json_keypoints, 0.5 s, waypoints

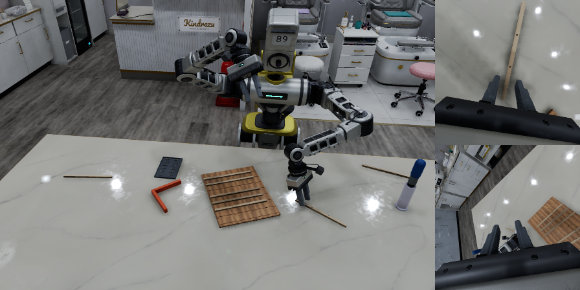R 496 -82 458, 61 37 -70, -8 -85 -52, 32. L 498 146 26, 19 31 -93, 84 -54 -1, 32. Base. Camera 1492 -57 940, -82 -12 -57, -15 99 0
{"right": {"points": [423.8, -127.0, 542.5, 498.6, -60.4, 471.5, 494.4, -104.3, 444.7]}, "left": {"points": [474.5, 108.5, 137.7, 519.8, 131.5, 25.8, 475.7, 159.9, 26.1]}, "base": [0.0, 0.0, 0.000]}

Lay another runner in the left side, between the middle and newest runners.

{"right": {"points": [423.8, -127.0, 542.9, 498.5, -60.4, 471.9, 494.3, -104.2, 445.0]}, "left": {"points": [474.0, 108.8, 128.5, 506.5, 140.6, 16.9, 489.3, 151.6, 17.0]}, "base": [-0.1, 0.0, 0.000]}
